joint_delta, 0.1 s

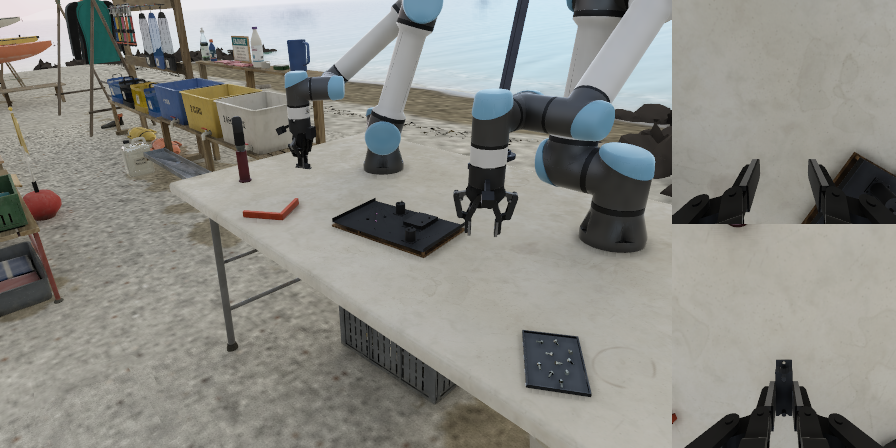R joints -43 -17 146 129 90 24, 355 -514 84, 0 -1 -100, -92 -39 0, 16. L joints -1 -9 136 127 89 -141, 408 286 107, -1 -1 -100, 63 -77 1, 51. Camera 1263 898 590, -54 -73 -41, -79 61 -6

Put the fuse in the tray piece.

R597500501497496612494 L426497496493510491500
